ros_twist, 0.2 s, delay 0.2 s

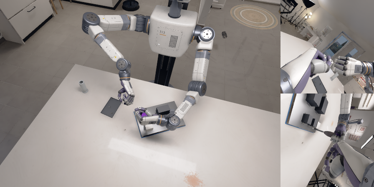R 629 -148 990, 74 -31 -60, 22 95 -22, 4, tips 18 34 106, 18 61 108, 6 44 74, -10 40 66, -21 39 59. L 635 -59 998, -48 -88 2, -87 48 -15, 0, tips 36 -65 101, 20 -36 71, 6 -34 71, -9 -29 69, -21 -27 68. Base. Camera 1045 81 1784, -54 -16 -83, -30 95 2

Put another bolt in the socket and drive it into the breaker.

right_twist: {linear: {x: 0.000, y: 0.000, z: 0.000}, angular: {x: 0.00, y: 0.00, z: 0.00}}
right_gripper: {position: 0.004}
right_thumb: {thumb_x: 0.000, thumb_y: 0.000, thumb_z: 0.000}
right_index: {index_x: 0.000, index_y: 0.000, index_z: 0.000}
right_middle: {middle_x: 0.000, middle_y: 0.000, middle_z: 0.000}
right_ring: {ring_x: 0.000, ring_y: 0.000, ring_z: 0.000}
right_little: {little_x: 0.000, little_y: 0.000, little_z: 0.000}
left_twist: {linear: {x: 0.001, y: -0.003, z: -0.007}, angular: {x: 0.00, y: 0.00, z: 0.00}}
left_gripper: {position: 0.000}
left_thumb: {thumb_x: 0.000, thumb_y: 0.000, thumb_z: 0.000}
left_index: {index_x: 0.000, index_y: 0.000, index_z: 0.000}
left_middle: {middle_x: 0.000, middle_y: 0.000, middle_z: 0.000}
left_ring: {ring_x: 0.000, ring_y: 0.000, ring_z: 0.000}
left_little: {little_x: 0.004, little_y: 0.000, little_z: -0.005}
cmd_vel: {linear: {x: 0.000, y: 0.000}, angular: {z: 0.00}}
